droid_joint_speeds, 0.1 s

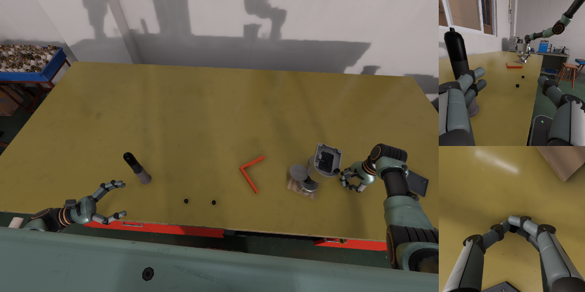R joints 19 30 55 28 -78 -42, 481 -498 23, 1 0 -100, 91 42 1, 2, tips 0 -11 145, 12 3 144, -12 14 147. L joints -20 41 57 144 -94 -43, 296 363 141, 42 -91 3, -91 -42 0, 89, tips 0 54 146, 12 -53 147, -12 -52 147. Torso joints 811. Base. Camera 122 7 799, 54 5 -84, 10 -100 0

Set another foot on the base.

[0.11, 0.08, -0.14, 0.04, -0.01, 0.68, 1.00, 0.000, 0.000, 0.000, 0.000, 0.000, 0.000, 0.000, 0.000, 0.000, 0.00, 0.00, 0.00, 0.00, 0.00, 0.00, 0.29, 0.000, 0.000, 0.000, 0.000, 0.000, 0.000, 0.000, 0.000, 0.000, 0.000, 0.000, 0.000, 0.00]
